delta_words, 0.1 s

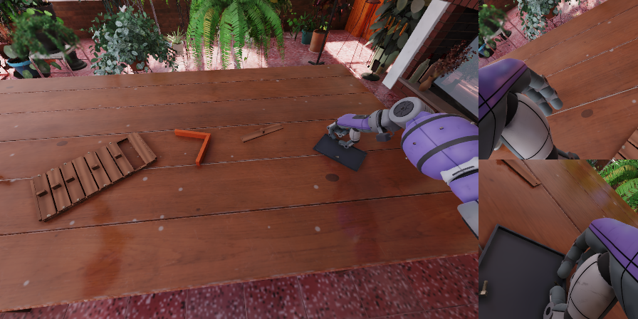R 344 471 476, -5 100 8, -58 -9 81, 5, tips 18 33 106, 18 61 107, 6 44 74, -10 40 66. L -579 225 341, 5 100 -2, 35 -4 -94, 58, tips 15 -10 124, 21 -83 125, 4 -83 125, -12 -84 122. Base. Head -5 50. Camera 471, 0 77 64, 100 0 0

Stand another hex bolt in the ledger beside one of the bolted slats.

R down 3 tipaway 0 close 5t500504498i501496499m500500497r500500497 L right 0 open 1t500500500i500500500r500499500 E501500
